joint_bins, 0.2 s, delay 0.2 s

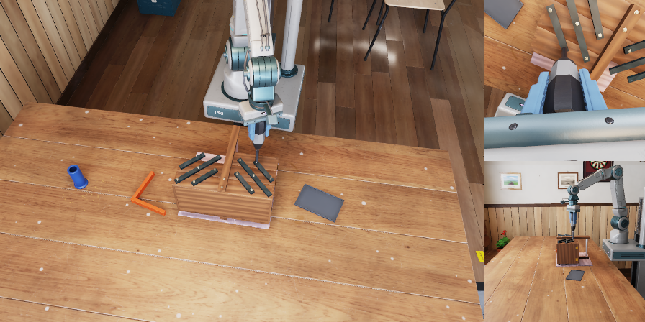R joints -21 5 -1 111 0 63 -13, 440 132 1085, 0 -1 -100, 55 -84 1, 34. Torso joints 507. Base. Camera 1179 246 1937, -59 -13 -80, -22 98 0

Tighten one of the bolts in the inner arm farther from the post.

128 128 128 128 128 128 128 56 128 128 128 128
